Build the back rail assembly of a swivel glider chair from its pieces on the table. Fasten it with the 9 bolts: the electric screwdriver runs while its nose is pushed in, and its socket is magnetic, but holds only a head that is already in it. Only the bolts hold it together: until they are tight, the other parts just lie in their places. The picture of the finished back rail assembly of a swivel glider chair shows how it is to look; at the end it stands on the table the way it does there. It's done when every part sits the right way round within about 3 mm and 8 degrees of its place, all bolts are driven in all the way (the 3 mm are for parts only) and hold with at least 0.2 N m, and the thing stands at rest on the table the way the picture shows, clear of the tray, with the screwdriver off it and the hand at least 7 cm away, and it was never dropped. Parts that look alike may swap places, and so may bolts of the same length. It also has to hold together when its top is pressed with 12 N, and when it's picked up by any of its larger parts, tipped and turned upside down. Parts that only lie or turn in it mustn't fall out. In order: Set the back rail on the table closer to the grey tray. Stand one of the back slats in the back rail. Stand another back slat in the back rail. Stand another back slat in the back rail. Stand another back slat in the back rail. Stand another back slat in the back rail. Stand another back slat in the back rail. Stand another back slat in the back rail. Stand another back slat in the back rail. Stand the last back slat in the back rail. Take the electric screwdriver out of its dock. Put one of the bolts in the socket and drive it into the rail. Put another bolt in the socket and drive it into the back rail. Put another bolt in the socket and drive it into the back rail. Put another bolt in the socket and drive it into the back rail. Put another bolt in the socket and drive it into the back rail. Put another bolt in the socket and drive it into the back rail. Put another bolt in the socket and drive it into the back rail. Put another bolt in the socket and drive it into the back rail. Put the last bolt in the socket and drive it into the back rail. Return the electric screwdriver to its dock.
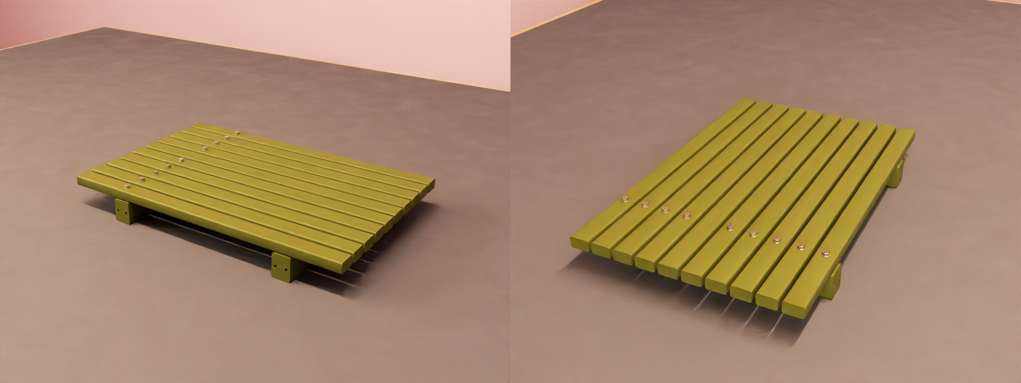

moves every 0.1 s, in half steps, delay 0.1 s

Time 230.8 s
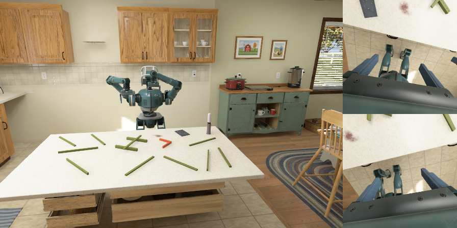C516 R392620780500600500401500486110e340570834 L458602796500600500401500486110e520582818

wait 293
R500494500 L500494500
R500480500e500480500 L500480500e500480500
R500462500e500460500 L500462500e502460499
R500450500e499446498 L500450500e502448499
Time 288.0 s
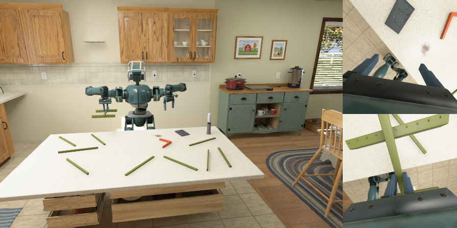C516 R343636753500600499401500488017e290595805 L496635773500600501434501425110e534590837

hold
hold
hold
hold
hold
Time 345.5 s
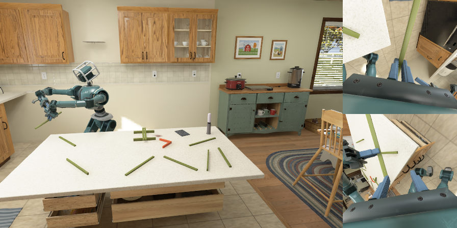C516 R197641768555573460441568543056e150608864 L208654739447575539428436527010e312612728

R508510494 L467550524487526524500
R505508496498500496500 L479538512492516517500
R504506498 L488522508496510511500
R502502499 L495510502
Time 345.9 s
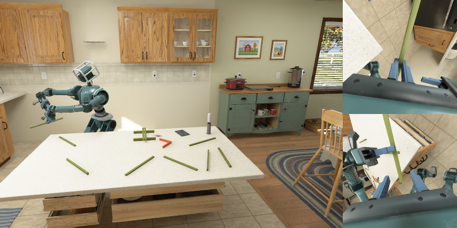C516 R199643767557571459443570542056e150610863 L203662743443571542442429541010e309620728

L498502501498500501500
hold
hold
L502500499
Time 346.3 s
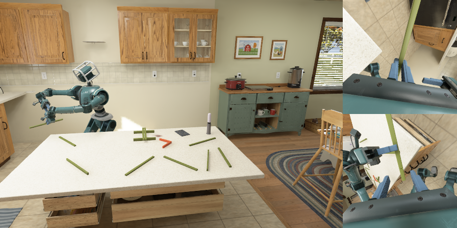C516 R199642767557571458443570542056e150610863 L203662743443571542443429542010e308620728

hold
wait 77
R500500500500500500486
R504506498
R510514493
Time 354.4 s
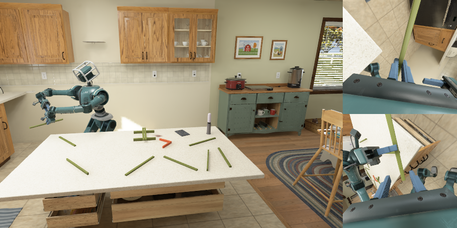C516 R199643767557571458443570542042e150610863 L203662743443571542443429542010e309620728

R518526487
R527538481
R532544479
R531540481498500501500
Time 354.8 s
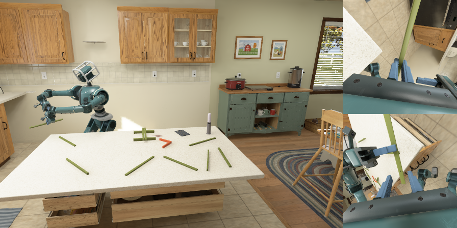C516 R204650764557571459443570542042e151613858 L203662743443571542443429542010e309620728

R524530485
R516522491
R508512494
hold
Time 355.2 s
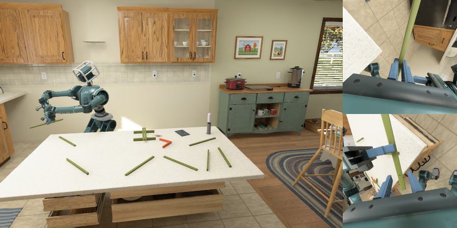C516 R208655761557571458442571541042e151615855 L203662743443571542443429542010e309620728

hold
R500500500
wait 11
R503504497
R511510491
R518518485
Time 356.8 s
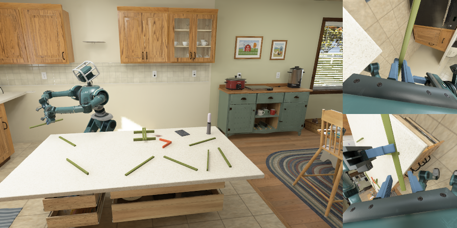C516 R210656760557571458442570541042e152615854 L203662743443571542443429542010e309620728

R522524481502500499500
R523524483
R518520487
R512512492
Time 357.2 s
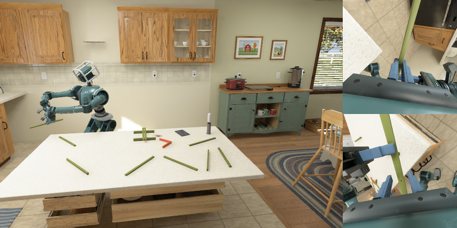C516 R214661757557571459443570542042e153617849 L203662743443571542443429542010e309620728

hold
R502502499
R500500500500500500460
R500500500500500500460
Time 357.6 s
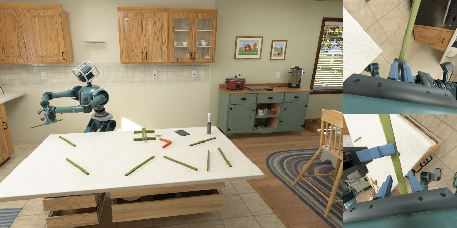C516 R214661756557571459443570542042e153618848 L203662743443571542443429542010e309620728

R500500500500500500460
R500500500500500500467
hold
hold
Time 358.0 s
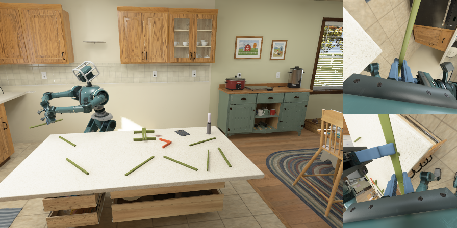C516 R214661756557571459443570542017e153618848 L203662743443571542443429542010e309620728

hold
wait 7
L500500500500500500526
hold
hold
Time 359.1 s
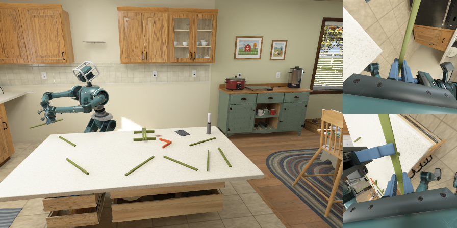C516 R214661756557571459443570542017e153618848 L203662743443571542443429542019e309620728

hold
hold
hold
L504498498500500500524
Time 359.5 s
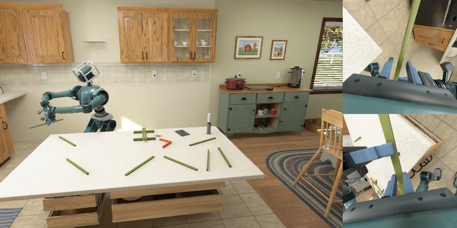C516 R214661756557571459443570542017e153618848 L203662743443571542443429542036e309620728

L508490494
L518476487
L532460479
L538454476
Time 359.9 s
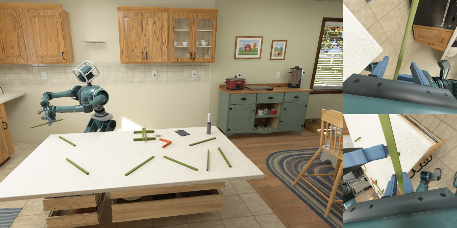C516 R214661756557571459443570542017e153618848 L207657741443571542443429542060e312618728

L533456476
L527466481
L518478487
L510488493
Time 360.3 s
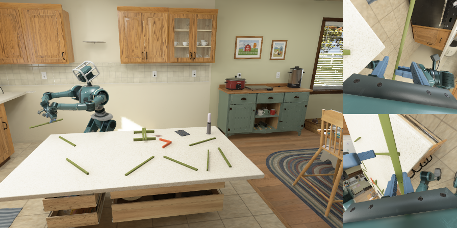C516 R214661756557571459443570542017e153618848 L213650736443571542443429542060e318615727

hold
hold
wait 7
R494496505501500502500 L504500498503496497480
R482492515502500505500e494480511 L508504494507488492500
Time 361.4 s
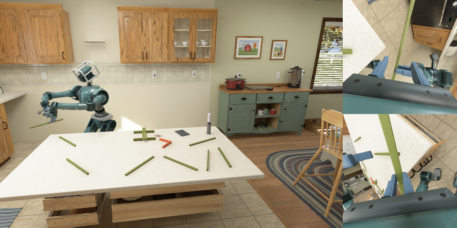C516 R214661757557571459443570542017e153617849 L213650736443571542442429541060e318615727

R464484527508500512500 L517508488514476483500e511488499
R446474545512500517500e490464535 L524510485522464472500
R432466558514500520500 L528508480529454467500
R425472567517500523500 L533520481532446464500
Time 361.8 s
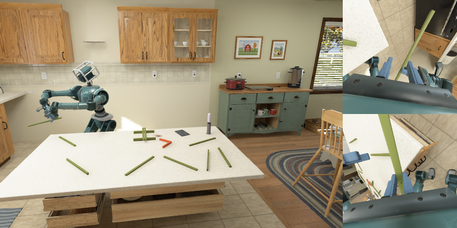C516 R205657764550579463437562547017e151610856 L217651733446574540426436519040e320612727

R423466566518500525500 L536516477531442462500
R420464565519500527500 L538514478531440462500
R420464565518500525500 L538514478531440462500
R420462565518500525500e500464539 L537516474529438463500
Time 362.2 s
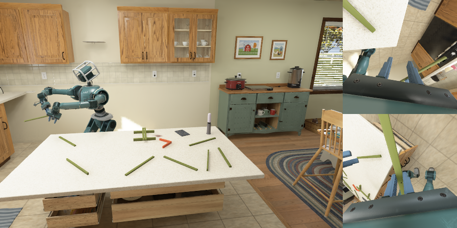C516 R189650778535590474427543553017e150604866 L225654729451580535413460471040e325608727

R419462568519500527500 L537518474527438463500
R418464571519500527500 L538518478526436466500
R419468572520500524500 L538518478526434466500
R420466570520500524500 L534514478524434467500e511478504
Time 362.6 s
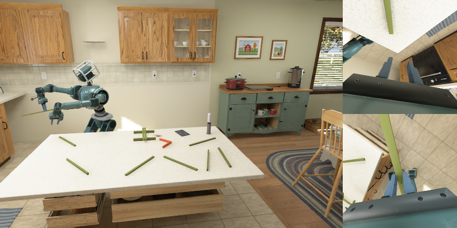C516 R172643792518597486422523558017e150598875 L232658724457585531430491429040e328605728

R427466562517498523500e507484530 L535516475523434468500
R440468552514498520500 L535516475521434469500
R454474539511500515500 L538516476519432469500
R467484528507500510500 L538514476519430469500e508478503
